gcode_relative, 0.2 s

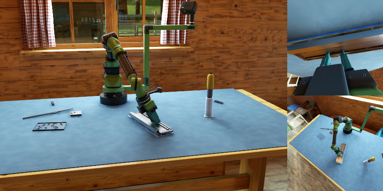R 456 153 34, -13 46 -88, -96 -28 0, 34. Camera 1844 -194 570, -94 20 -28, 20 98 0

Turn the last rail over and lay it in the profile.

G91 G1 X-0.2 Y-1.2 Z5.0 A0.1 B0.1 C0.2 S34.1
